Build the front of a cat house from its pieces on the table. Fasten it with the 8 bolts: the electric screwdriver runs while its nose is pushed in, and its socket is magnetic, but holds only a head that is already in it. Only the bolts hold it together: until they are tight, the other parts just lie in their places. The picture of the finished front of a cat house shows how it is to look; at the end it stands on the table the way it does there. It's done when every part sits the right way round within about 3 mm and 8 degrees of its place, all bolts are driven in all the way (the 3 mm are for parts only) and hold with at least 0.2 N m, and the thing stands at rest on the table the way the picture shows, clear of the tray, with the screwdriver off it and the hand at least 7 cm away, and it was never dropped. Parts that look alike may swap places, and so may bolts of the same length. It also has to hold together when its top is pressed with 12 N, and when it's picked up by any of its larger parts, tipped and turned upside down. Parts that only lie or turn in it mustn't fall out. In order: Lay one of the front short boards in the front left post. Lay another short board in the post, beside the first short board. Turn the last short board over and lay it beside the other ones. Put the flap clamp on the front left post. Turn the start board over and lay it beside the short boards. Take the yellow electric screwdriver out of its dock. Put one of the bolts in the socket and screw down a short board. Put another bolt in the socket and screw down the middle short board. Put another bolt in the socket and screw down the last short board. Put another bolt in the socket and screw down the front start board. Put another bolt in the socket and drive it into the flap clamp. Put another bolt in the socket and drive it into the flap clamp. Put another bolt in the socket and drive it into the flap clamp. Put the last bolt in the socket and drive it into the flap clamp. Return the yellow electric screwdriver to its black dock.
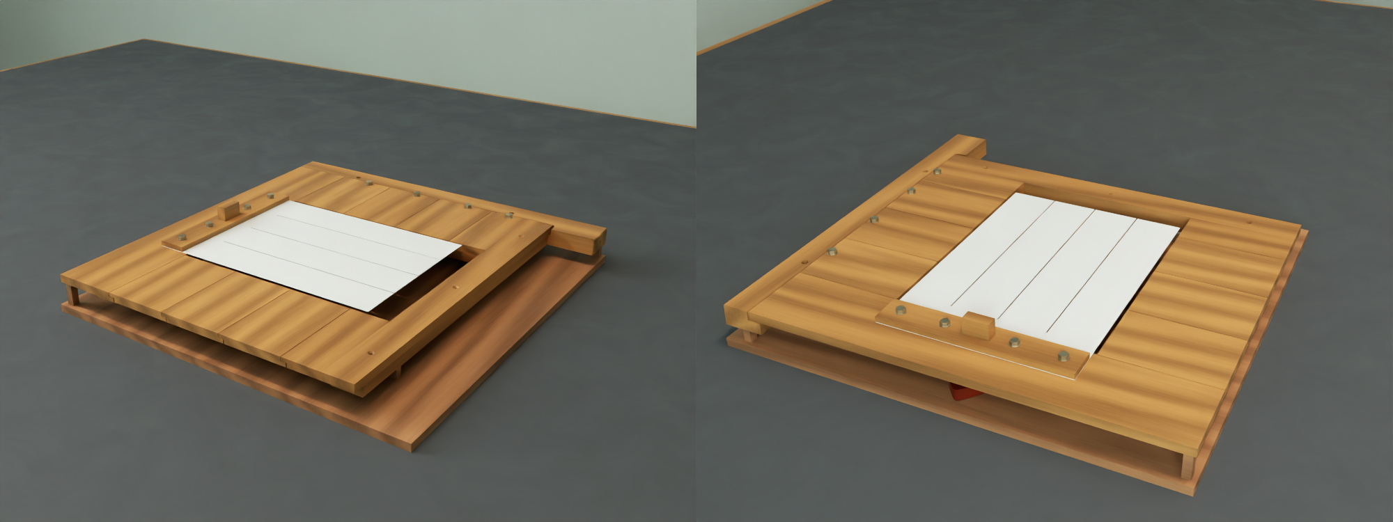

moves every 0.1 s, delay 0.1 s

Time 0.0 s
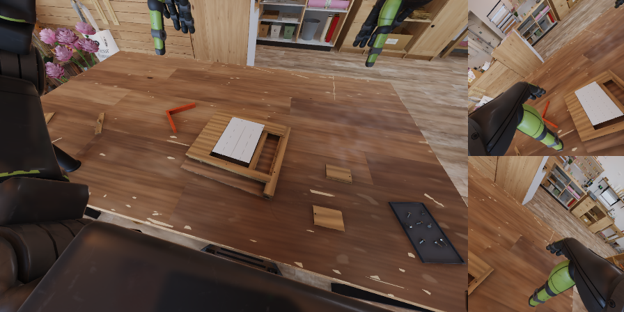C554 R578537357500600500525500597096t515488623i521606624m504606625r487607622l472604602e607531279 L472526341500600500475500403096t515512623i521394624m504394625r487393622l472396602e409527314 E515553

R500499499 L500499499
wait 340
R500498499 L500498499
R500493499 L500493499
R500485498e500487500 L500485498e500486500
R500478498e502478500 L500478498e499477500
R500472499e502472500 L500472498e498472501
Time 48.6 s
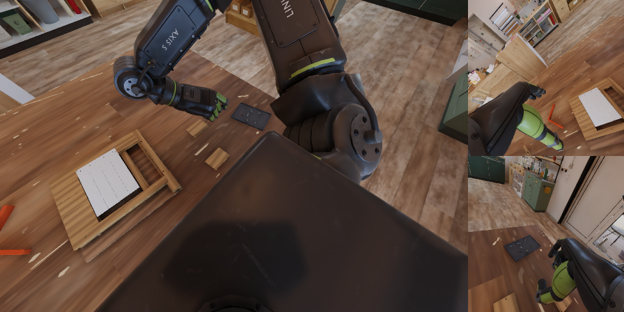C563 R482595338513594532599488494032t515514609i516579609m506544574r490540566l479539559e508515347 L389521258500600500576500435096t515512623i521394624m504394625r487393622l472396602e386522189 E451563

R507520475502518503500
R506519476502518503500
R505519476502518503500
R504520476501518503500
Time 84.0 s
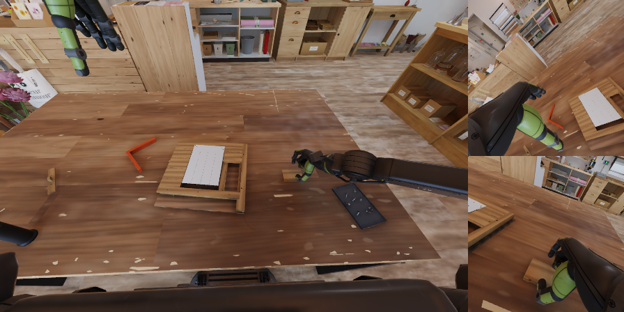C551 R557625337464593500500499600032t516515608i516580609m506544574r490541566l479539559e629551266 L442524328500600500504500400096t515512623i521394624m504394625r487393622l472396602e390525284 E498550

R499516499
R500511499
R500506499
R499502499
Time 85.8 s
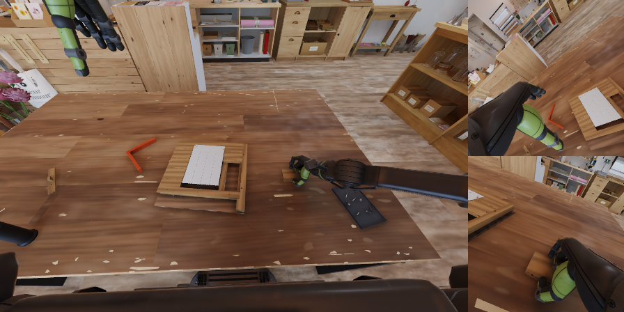C551 R557633337464593501500499600028t517518607i516578608m506544568r490541560l479539554e628554268 L442524328500600500504500400096t515512623i521394624m504394625r487393622l472396602e390525284 E498550

R502496498m500500497r500501497l500501498
R501488499
R499476500m500501498r500501498l500501499
R499466500
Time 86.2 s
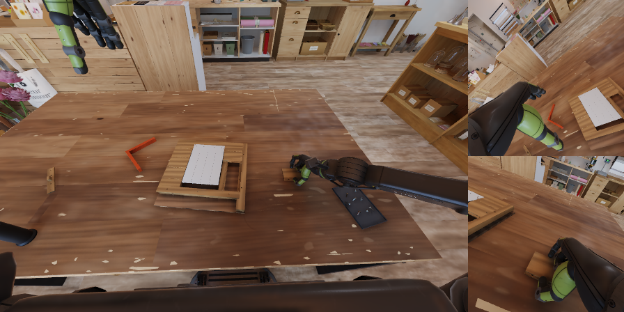C551 R557630337464593500500499600028t517519607i516578608m506544564r490541557l479541551e629559264 L442523328500600500504500400096t515512623i521394624m504394625r487393622l472396602e389524283 E498550

R499461499m500501499r500501499
R499465499
R500475499
R500485499
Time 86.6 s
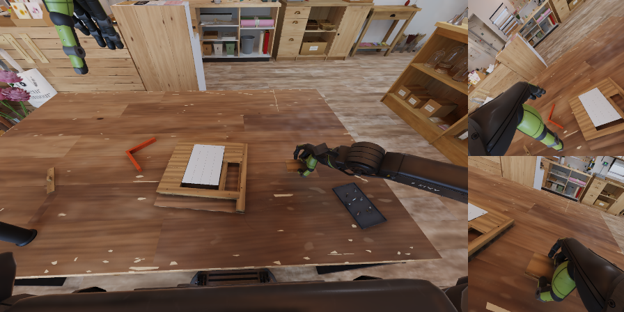C551 R557616337464593501500499600028t517519607i516578608m506545563r490542556l479541551e630555261 L442523328500600500504500400096t515512623i521394624m504394625r487393622l472396602e389524283 E498550

hold
hold
hold
hold
hold
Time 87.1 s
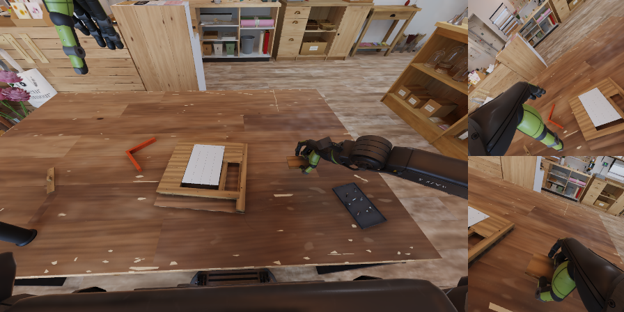C551 R557612337464593500500500600028t517519607i516578608m506545563r490542556l479541551e631554261 L442523328500600500504500400096t515512623i521394624m504394625r487393622l472396602e389524283 E498550

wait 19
Rt500506499
hold
R497497500
R492496500499500502500
R482494501498500504500
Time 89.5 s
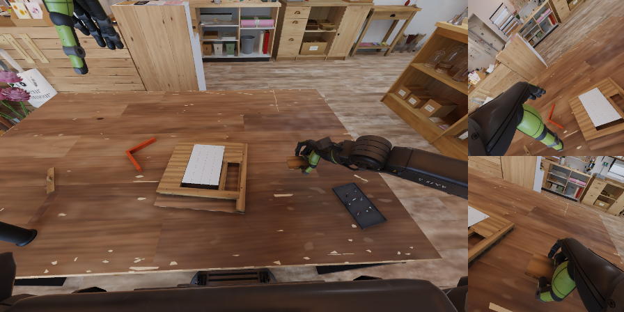C551 R557612337464593500500500600028t516518607i516578608m506545563r490542556l479541551e631554261 L442523328500600500504500400096t515512623i521394624m504394625r487393622l472396602e389524283 E498550

R471493502497500506500t501507498
R462493503496499506500
R457494503495499506500
R453495503496500504500e480502538
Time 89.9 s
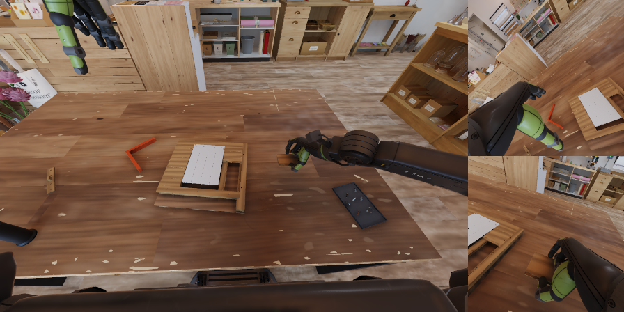C551 R545610338457590496499504600028t517518607i516578608m506545563r490542556l479541551e627555269 L442523328500600500504500400096t515512623i521394624m504394625r487393622l472396602e389524283 E498550

R452497504498501502500 Le500500501
R451499504499502500500e471505542
R452503502500502498500
R453502502503503497500
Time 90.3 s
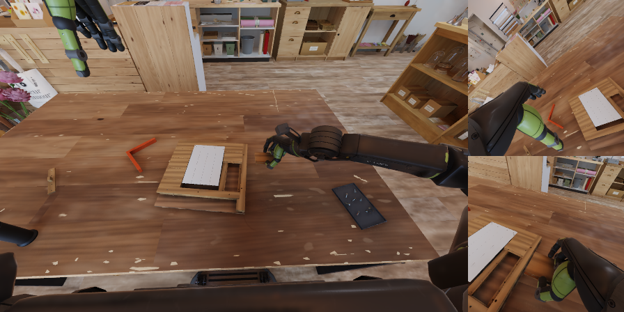C551 R525610339454588492500509600028t517518607i516578608m506545563r490542556l479541551e617558286 L442524328500600500504500400096t515512623i521394624m504394625r487393622l472396602e389525283 E498550

R453506502504504496500
R456509502506504496500
R462513501506503496500
R473516500505502497500
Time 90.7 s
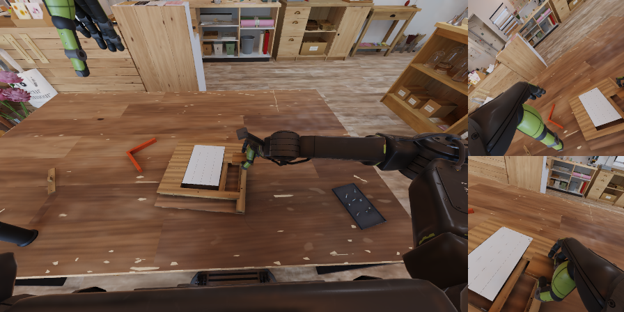C551 R505613341458591499505503600028t517518607i516578608m506545563r490542556l479541551e600563302 L442524328500600500504500400096t515512623i521394624m504394625r487393622l472396602e389525283 E498550

R484516499503502498500
R493514499502501499500
R499509499
R501505499t499507498
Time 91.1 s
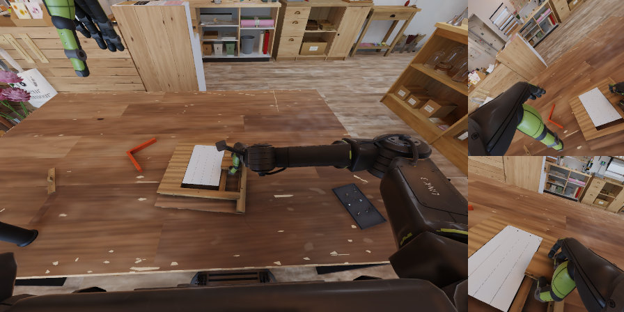C551 R497620341462592505508498600028t517518607i516578608m506545563r490542556l479541551e590568306 L442524328500600500504500400096t515512623i521394624m504394625r487393622l472396602e390525283 E498550

Re500498501
hold
hold
hold
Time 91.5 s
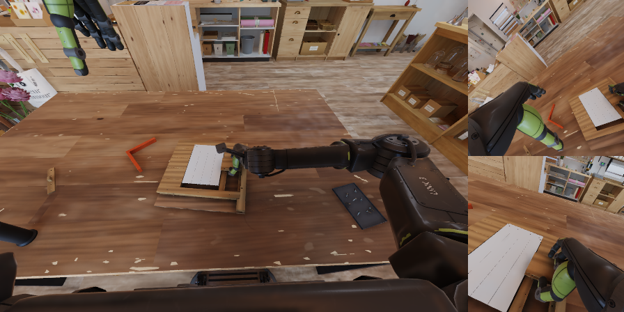C551 R497621341462592505508498600028t516518607i516578608m506545563r490542556l479541551e590568307 L442523328500600500504500400096t515512623i521394624m504394625r487393622l472396602e390525283 E498550

hold
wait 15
Rt501507498
hold
hold
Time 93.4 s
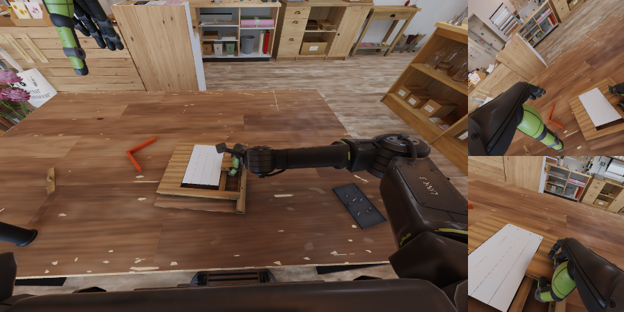C551 R497621341462592505508498600028t517518607i516578608m506545563r490542556l479541551e590568307 L442523328500600500504500400096t515512623i521394624m504394625r487393622l472396602e390525283 E498550

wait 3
Rt499507499
hold
R501503499500500502500
R501507499500500504500t500507498
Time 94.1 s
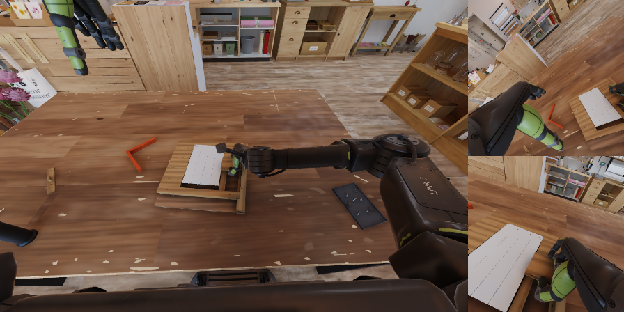C551 R497621341462592505508498600028t517518607i516578608m506545563r490542556l479541551e590568307 L442523328500600500504500400096t515512623i521394624m504394625r487393622l472396602e390525283 E498550

R501508499500500504500
R501507499
R501505499501500501500
R502502499
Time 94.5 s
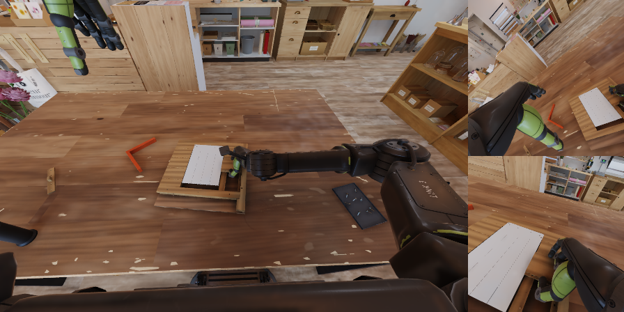C551 R497624341458590505508498600028t517518607i516578608m506545563r490542556l479541551e591571305 L442523328500600500504500400096t515512623i521394624m504394625r487393622l472396602e390525283 E498550

R502500499
R502500499t500505499i501495499
Rt500502500i500498500
Rt500499500i500501500
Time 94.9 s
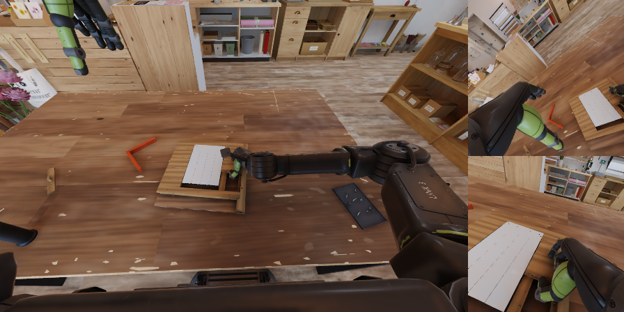C551 R497625341457590505508498600028t517518607i516578608m506545563r490542556l479541551e592571304 L442523328500600500504500400096t515512623i521394624m504394625r487393622l472396602e390525283 E498550

Rt500497501i499503503
hold
Rt499497501i499501500m500499504r500498502l500499502
Rl500498502
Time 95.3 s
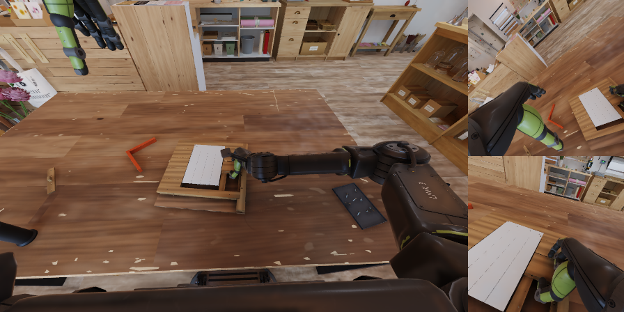C551 R497625341457590506508498600031t516516608i516579610m506545563r490542556l479541551e592571304 L442523328500600500504500400096t515512623i521394624m504394625r487393622l472396602e390525283 E498550

R500500501498500501500i500500499r500499502
R500500501497500501500r500500501l500500502
R501499502r500501502
R501499502i500501501
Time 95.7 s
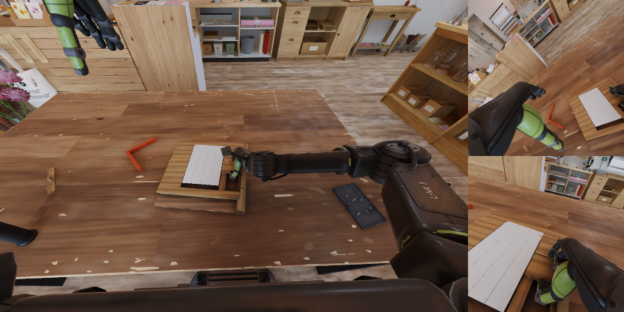C551 R497625341457590504508500600032t516515608i516579608m506544567r490541558l479540553e592571305 L442523328500600500504500400096t515512623i521394624m504394625r487393622l472396602e390525283 E498550

R501499502r500500501
R500500501
R500500501
hold
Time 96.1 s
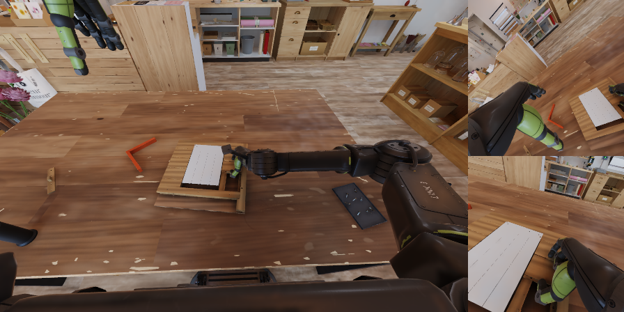C551 R498625342457590503508500600032t516515608i516579609m506544567r490541560l479540554e592571305 L442523328500600500504500400096t515512623i521394624m504394625r487393622l472396602e390525283 E498550

R501500500
Ri499502501
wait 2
Ri499503501e501522492
R501499500
